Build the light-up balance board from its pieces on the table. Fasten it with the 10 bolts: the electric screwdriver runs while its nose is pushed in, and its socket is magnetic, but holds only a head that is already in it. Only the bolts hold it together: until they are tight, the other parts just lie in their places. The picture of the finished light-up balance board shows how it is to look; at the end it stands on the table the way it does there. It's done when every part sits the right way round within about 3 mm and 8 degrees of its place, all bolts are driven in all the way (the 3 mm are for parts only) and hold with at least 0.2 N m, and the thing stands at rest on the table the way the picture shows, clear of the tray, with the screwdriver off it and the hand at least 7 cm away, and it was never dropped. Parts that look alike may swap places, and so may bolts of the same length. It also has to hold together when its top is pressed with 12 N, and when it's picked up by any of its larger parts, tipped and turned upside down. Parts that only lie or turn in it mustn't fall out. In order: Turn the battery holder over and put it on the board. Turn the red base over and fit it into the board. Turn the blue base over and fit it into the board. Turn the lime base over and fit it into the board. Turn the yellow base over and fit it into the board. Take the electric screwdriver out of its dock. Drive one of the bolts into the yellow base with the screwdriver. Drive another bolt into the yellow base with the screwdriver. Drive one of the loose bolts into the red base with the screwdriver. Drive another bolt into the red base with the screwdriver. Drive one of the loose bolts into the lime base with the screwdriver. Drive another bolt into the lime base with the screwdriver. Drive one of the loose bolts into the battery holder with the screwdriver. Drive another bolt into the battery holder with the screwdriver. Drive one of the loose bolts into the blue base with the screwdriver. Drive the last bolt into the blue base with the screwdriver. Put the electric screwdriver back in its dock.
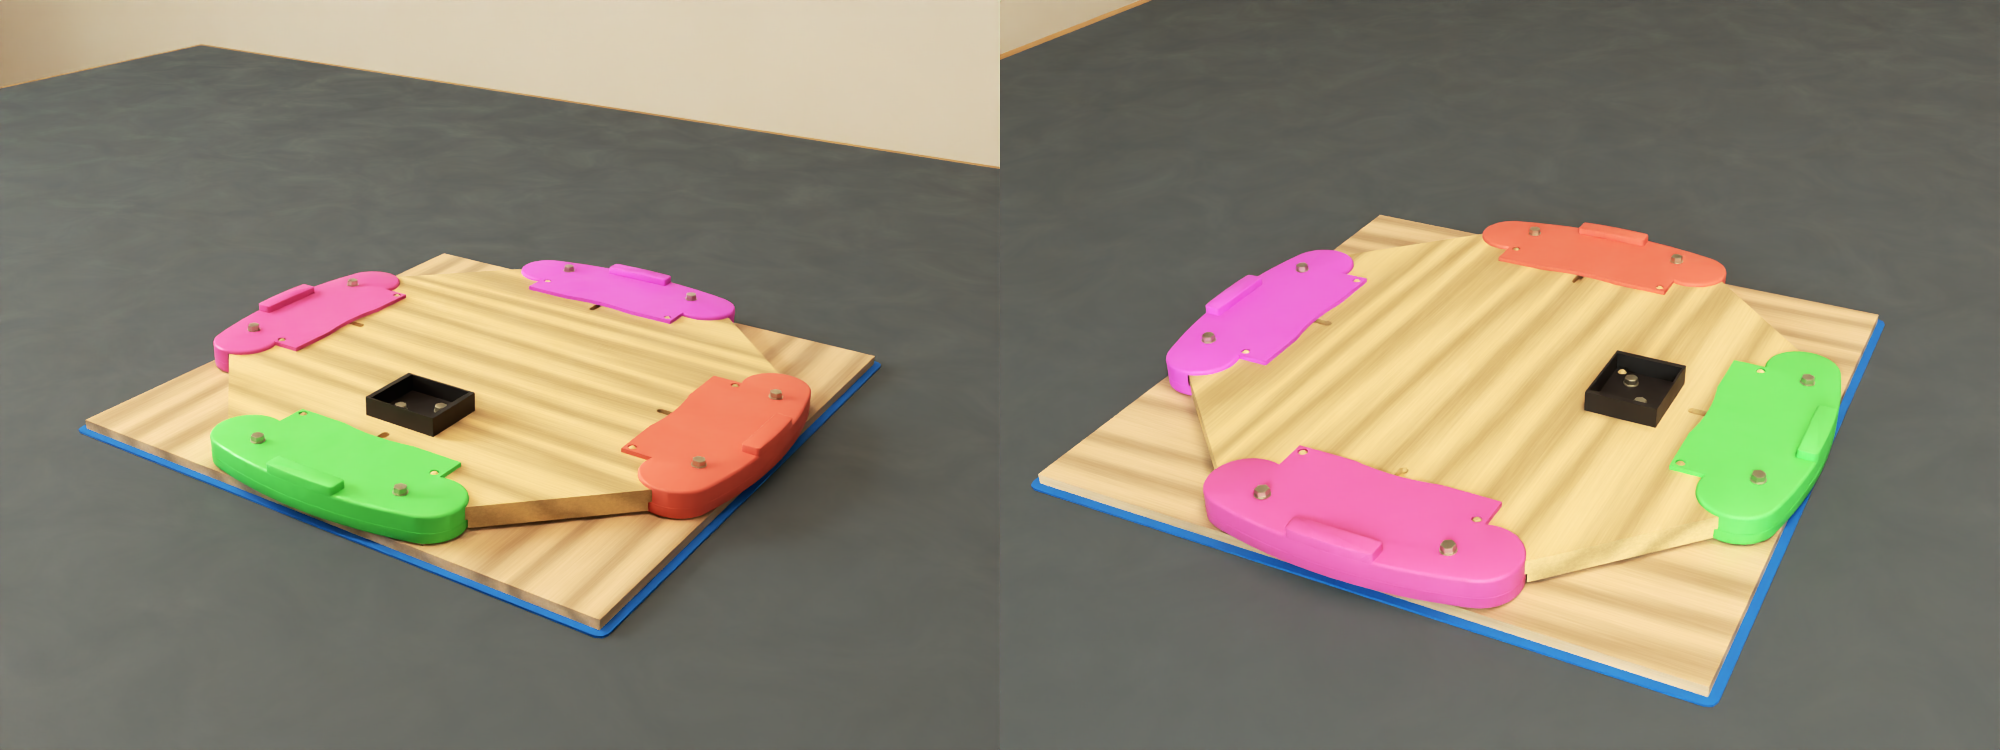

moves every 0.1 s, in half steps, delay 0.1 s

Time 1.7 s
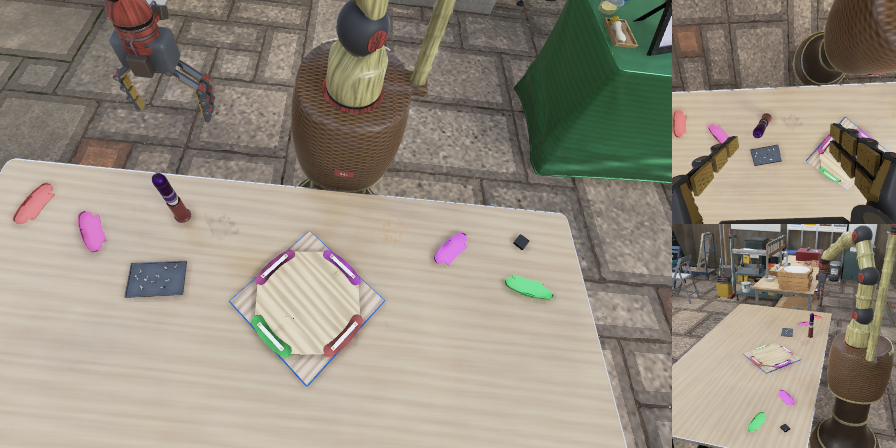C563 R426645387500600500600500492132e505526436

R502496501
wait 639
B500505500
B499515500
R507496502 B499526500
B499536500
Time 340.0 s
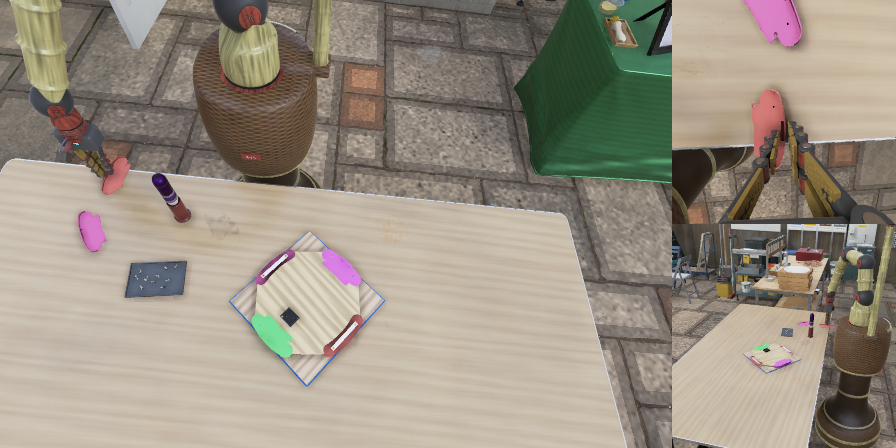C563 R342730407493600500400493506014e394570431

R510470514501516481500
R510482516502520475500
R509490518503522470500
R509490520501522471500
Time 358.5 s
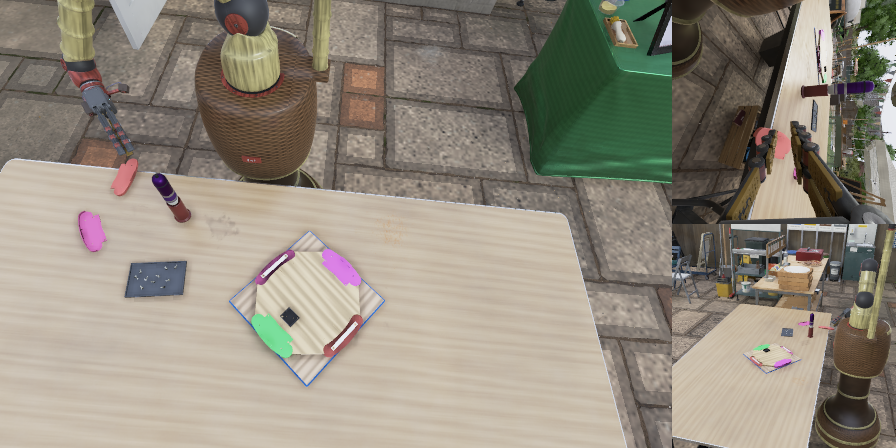C563 R357725423549548427522413457022e382606469

R502488485518474516500
R504490484517474518500
R505492486516474521500
R505492486516474521500
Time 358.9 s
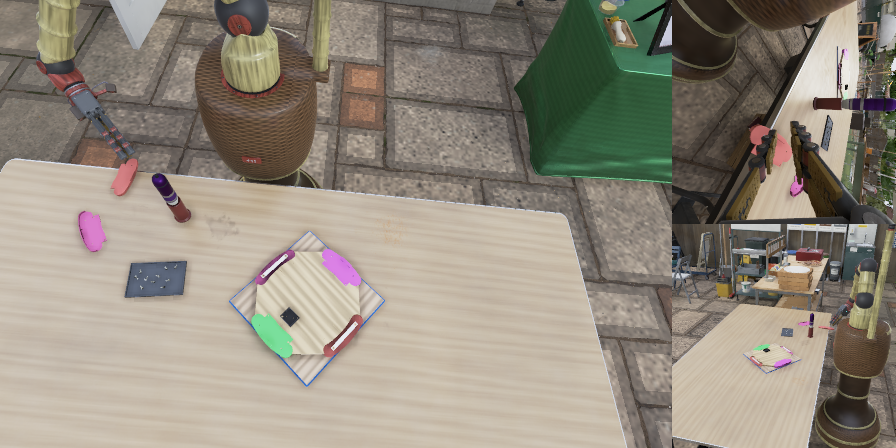C563 R357724419554563444541423452022e385599461

R503492487516474521500
R503494487516474521500
R503494487514476521500
R503496487512476522500
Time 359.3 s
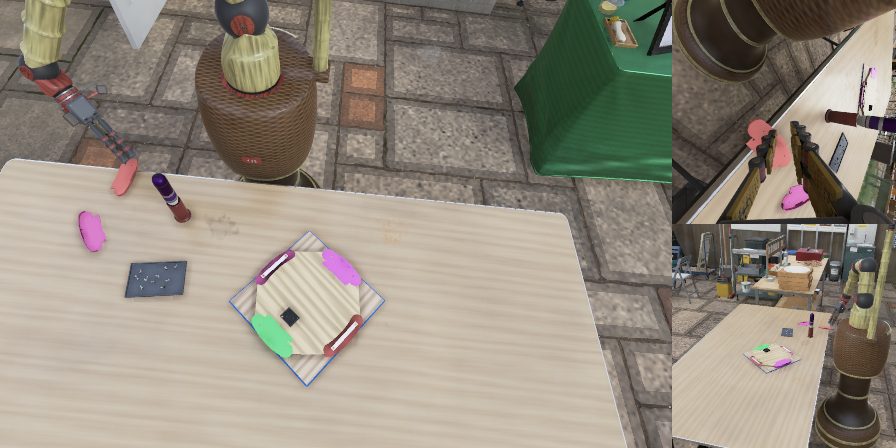C563 R357723416552577463561436454022e390592453

R502496485512474524500
R502496485510474524500
R502496485510476524500
R502496485508476525500
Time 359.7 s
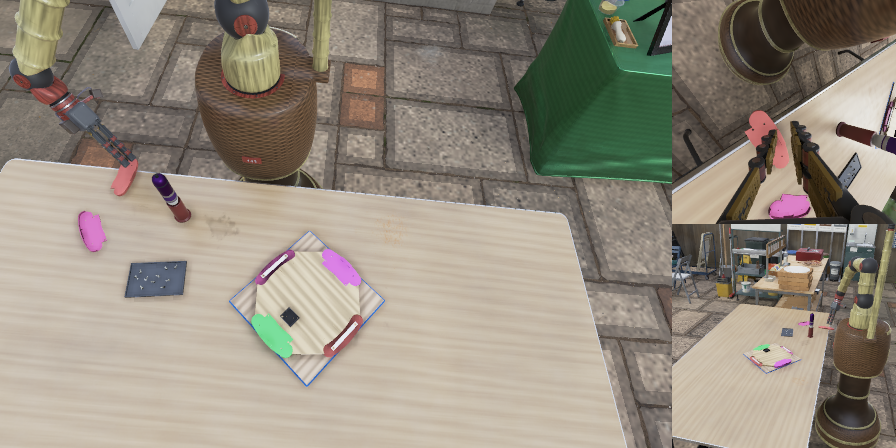C563 R358723412542589480581454463022e398586445

R502496485506474525500e529474476
R503498487506474525500
R502498485507476527500
R505504486504476526500
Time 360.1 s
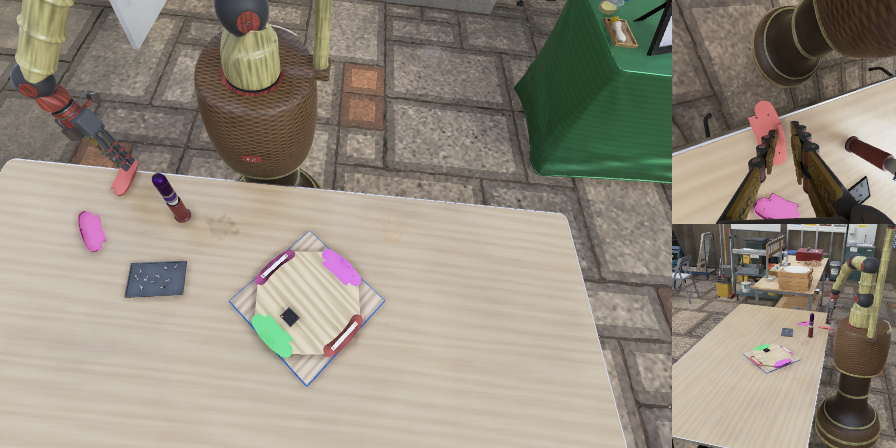C563 R358723409529595490592469476022e403581442

R505504486502478524500e523484486
R503510489502482518500
R504514491501488514500e498492484
R505518495500492508500
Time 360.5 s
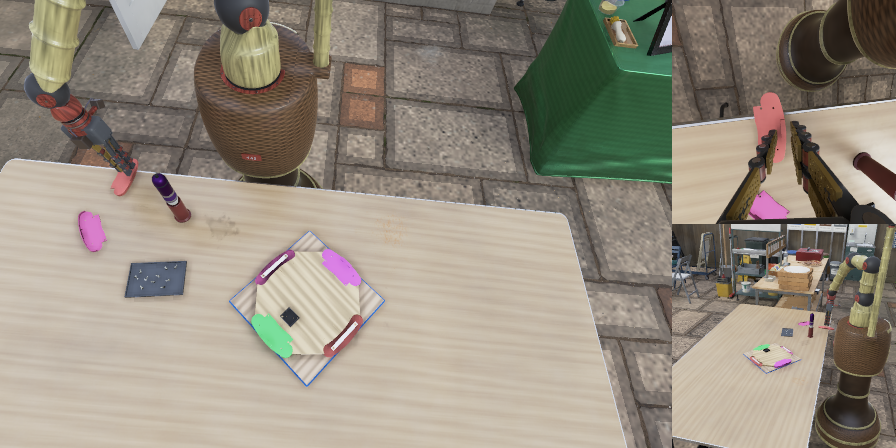C563 R358726406515599496598484489022e409578439

R503512497
R507512502
hold
hold
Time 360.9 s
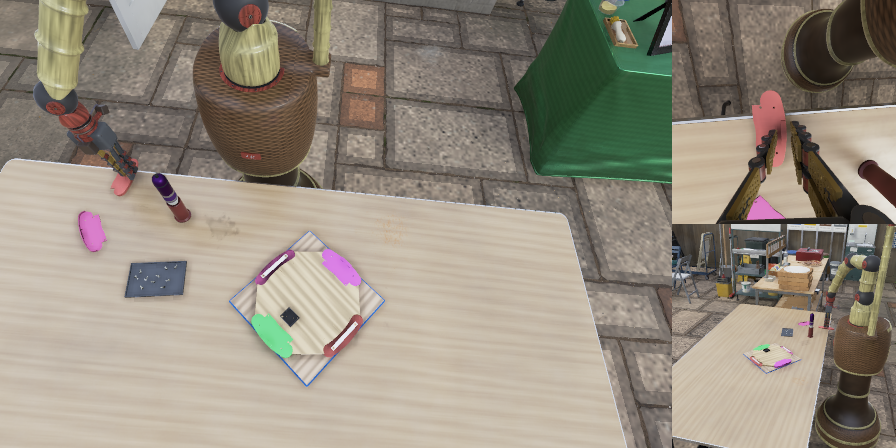C563 R359729406513599496599487492022e408579438

hold
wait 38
R500498502500500502500
R500504502
R503510503499500502500e488500493
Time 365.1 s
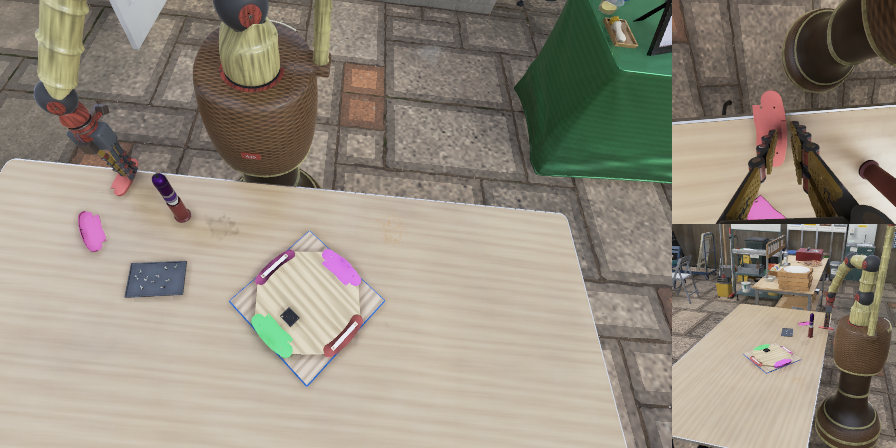C563 R359729406512599496599488492022e408578438

R505512503499500502500
R502510501e485498489
R507510502
R502502501e488498493
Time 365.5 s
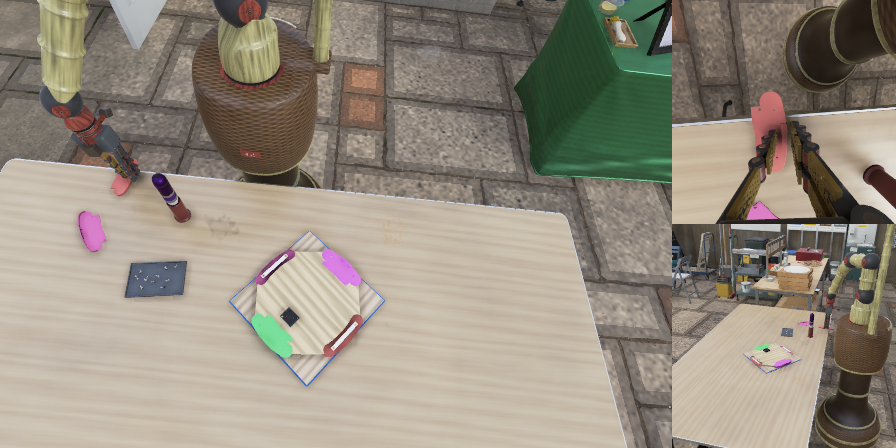C563 R359732406511599496599488492022e405578436

R504502501
R504502501500500500485
hold
hold
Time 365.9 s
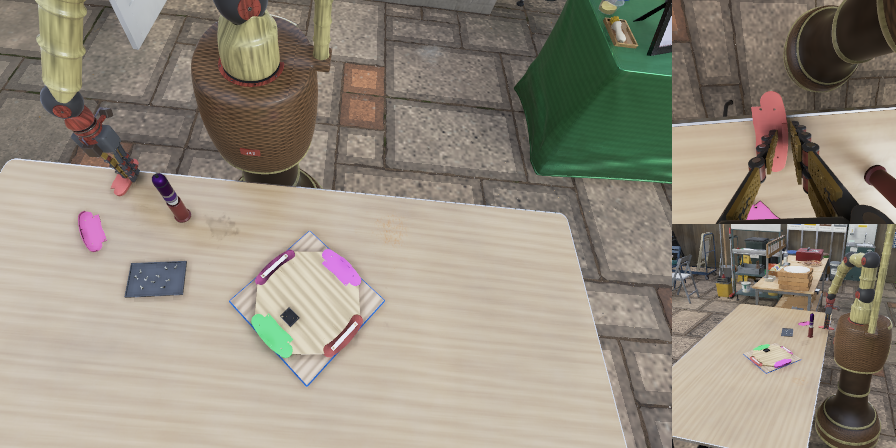C563 R359732406511599496599489492022e405578436

hold
hold
hold
hold
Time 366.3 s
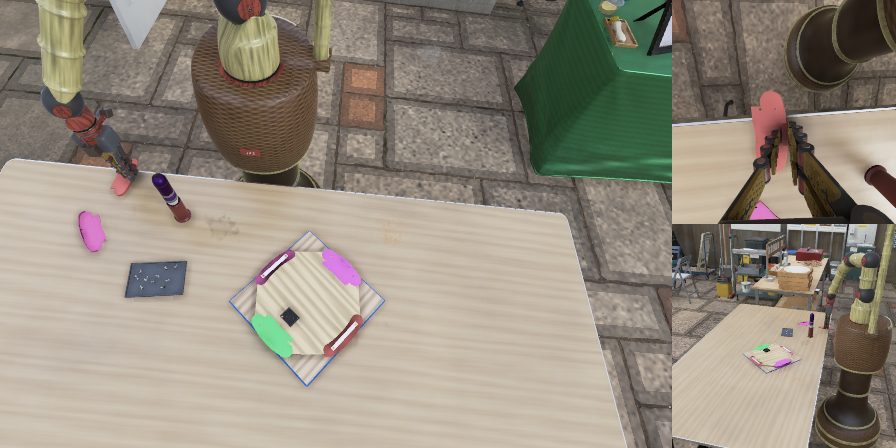C563 R359732406511599496599489492010e405578436

hold
hold
hold
hold
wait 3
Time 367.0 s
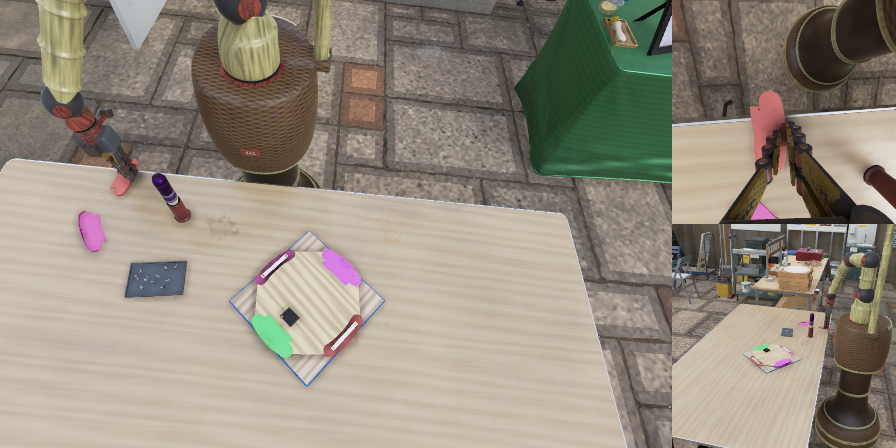C563 R359732406511599496599489492009e405578436

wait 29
R502494501
R503486503e495488497
R502468501e495470497
R503452497
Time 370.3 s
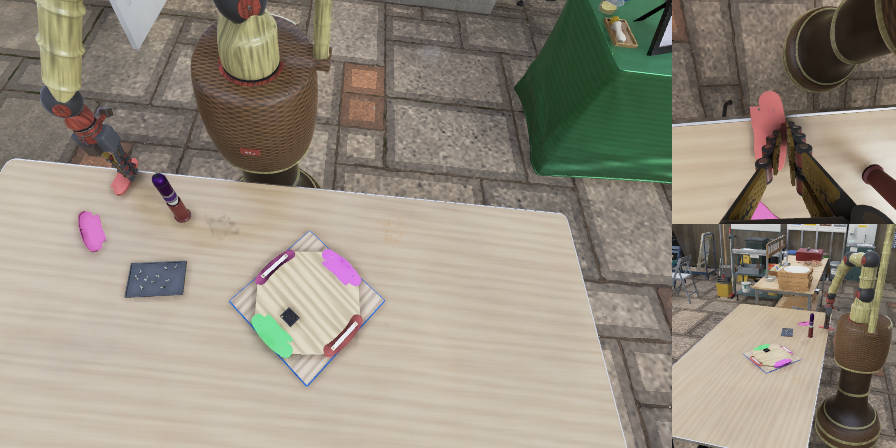C563 R359730406511599496599489492009e405575436

R510436489
R518422483502502500500
R523410469502504500500
R530412462502504500500
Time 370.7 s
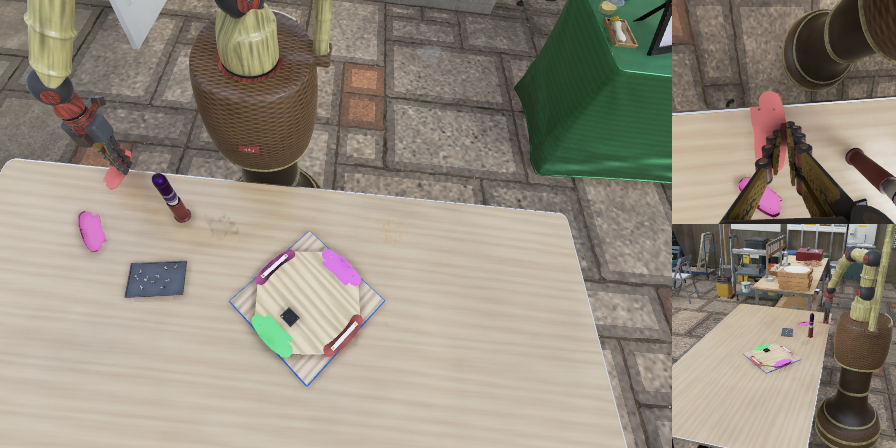C563 R361717403510599496599489491009e409567436

R532410455502504500500
R532410455501506498500e548458502
R535408452501506498500
R541410451501506498500
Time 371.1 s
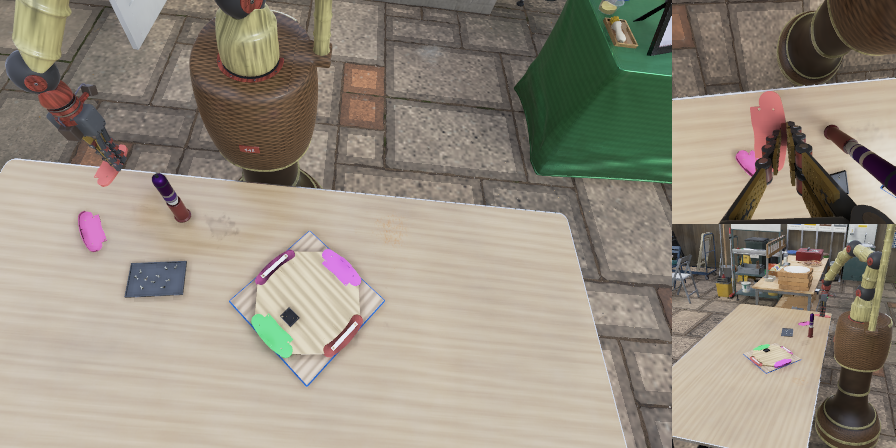C563 R368699393510599497599490487009e420556437

R544410444502506500500
R545416441502506500500
R547416441501506498500e535476501
R550418442501506498500
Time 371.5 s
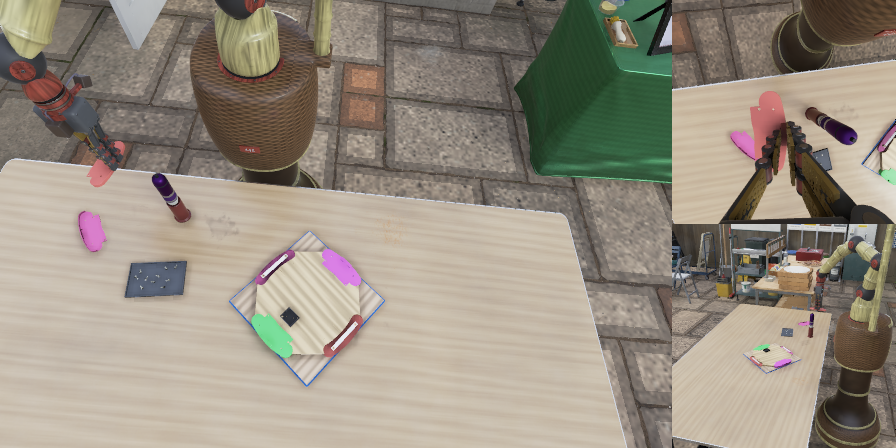C563 R376681381509600498598491482009e429548438

R553418441501506498500
R555422441501506498500
R557426440502506500500
R559432440500506500500
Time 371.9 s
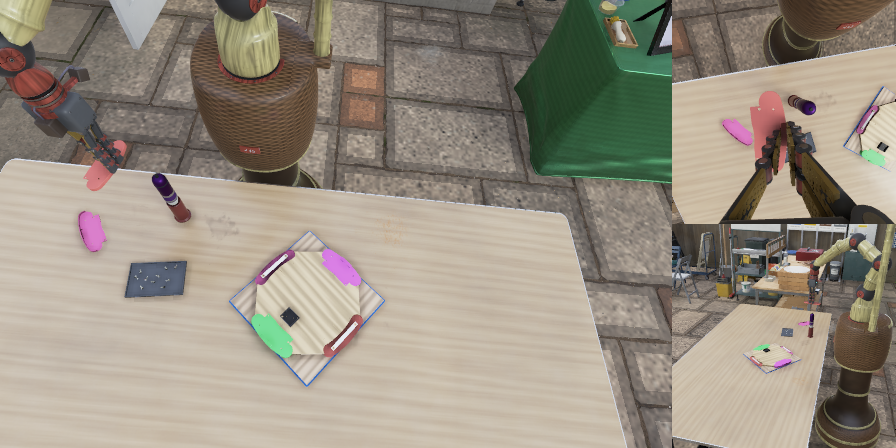C563 R387665369509600499597491478009e436543439

R562434441500508500500
R562438443501508498500
R566444442501508498500e515496486
R569450439502508500500
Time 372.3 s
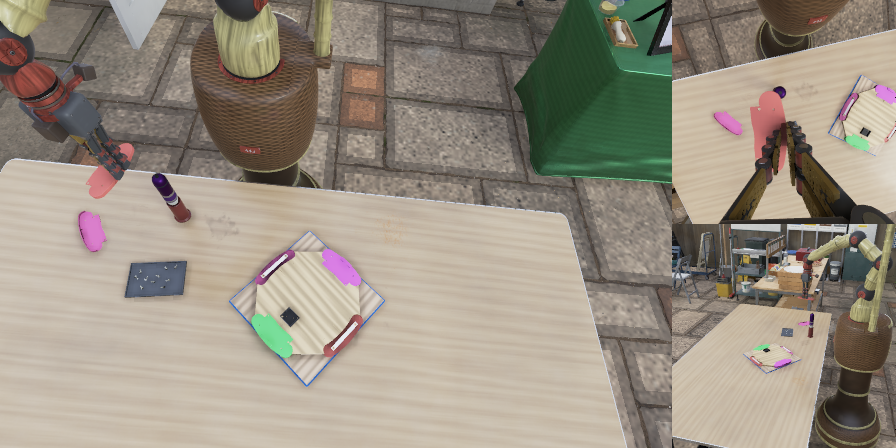C563 R400653356509600500596492473009e441539438

R575454438500508500500
R577456436500506500500
R578462439502508500500
R580464441500508500500
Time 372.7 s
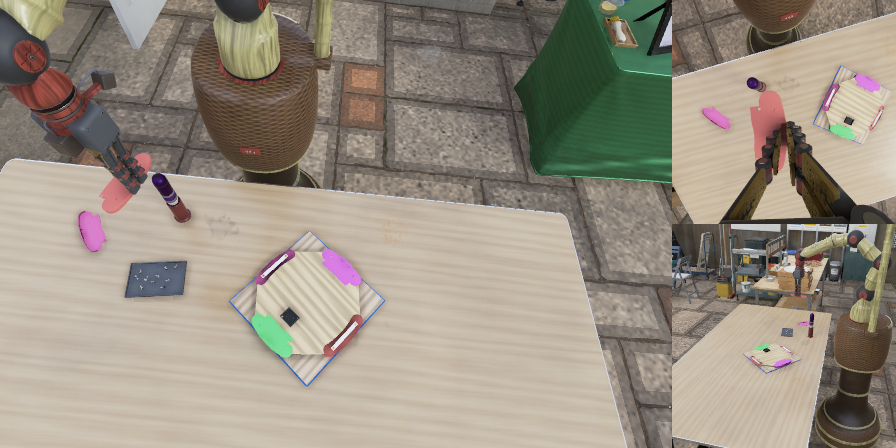C563 R416644343508600501594493467009e444538434

R583470442500508500500
R585476446500508500500
R588486447500508500500
R590494447500510500500e520518456
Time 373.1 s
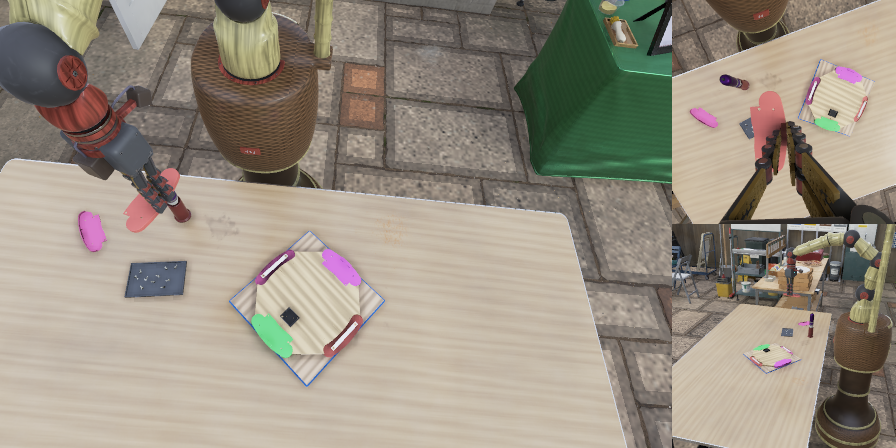C563 R435638329506600502592495461009e449538426

R590502449500510500500
R589508451500508500500
R587510452500508500500
R585520454500510500500
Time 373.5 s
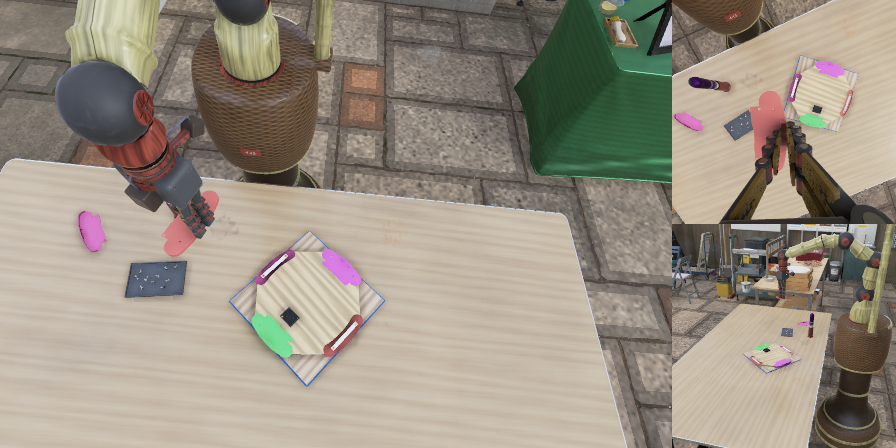C563 R452640319505600503590497456009e453541419

R585528454498510500500
R584534456498510500500
R583540459498508500500
R581546459498508499500
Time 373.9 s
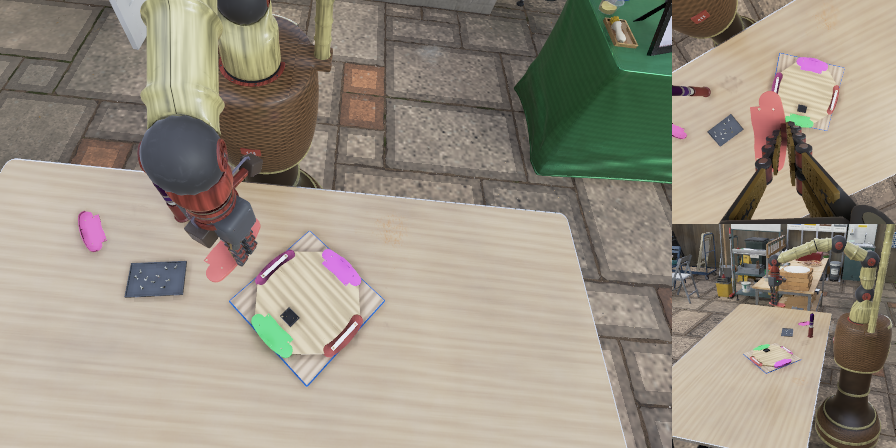C563 R473648307503600503586499449009e461547405

R577554462498510499500
R574560467498510500500
R571564470498508500500
R569568472498508500500
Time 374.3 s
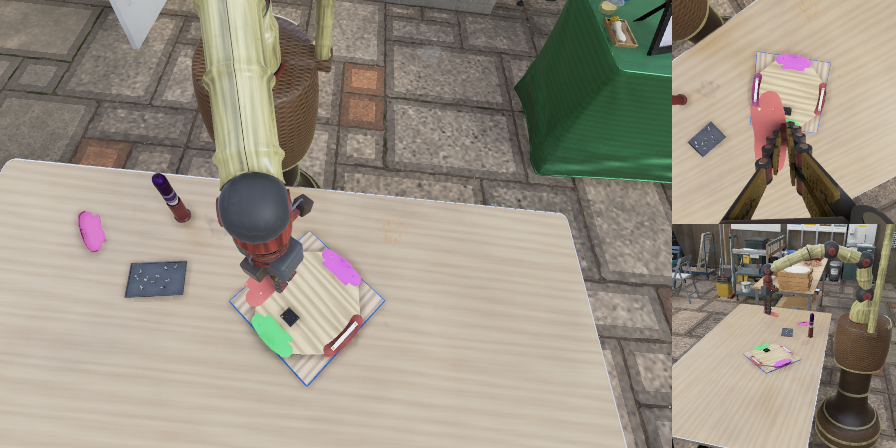C563 R488659300503600503583499444009e466553397

R562572474498508500500e535564452
R556576476498508499500
R552578479498508499500
R554574476496508501500
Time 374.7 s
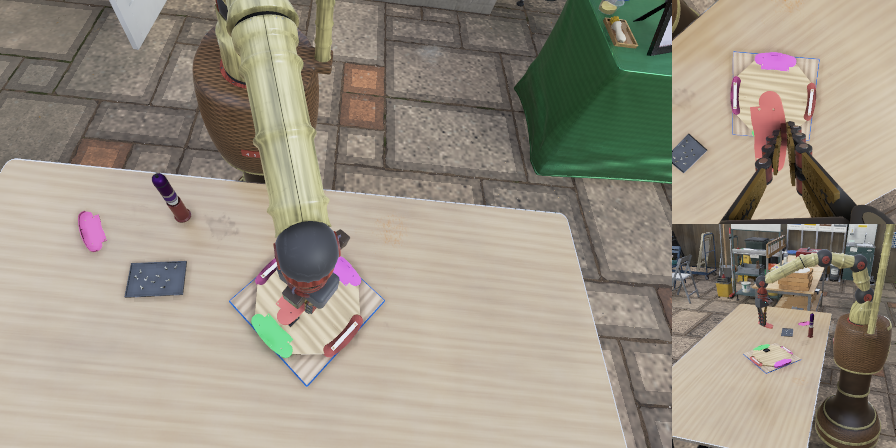C563 R503677293502600503579500438009e476567386

R554582478496508501500
R554588476498508500500
R552592479498506499500
R549594484498506499500
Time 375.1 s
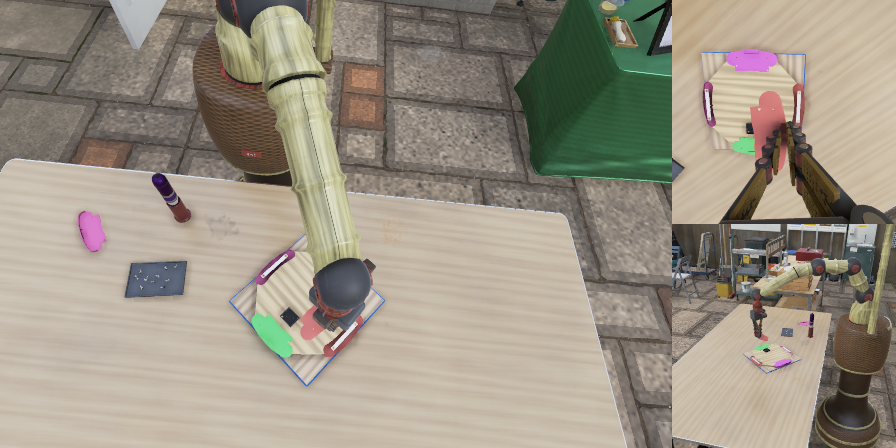C563 R514693289501600502575501434009e482577380

R544592487496506499500
R538588488496506499500
R530580488496506499500
R524574490e521584476
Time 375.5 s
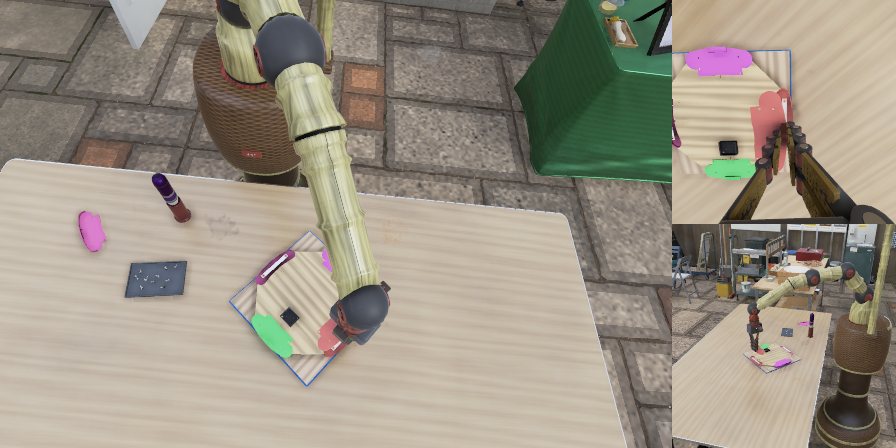C563 R524714285500600501572501431009e490596372

R515560494498502500500
R504550501
R501524498
R497516503
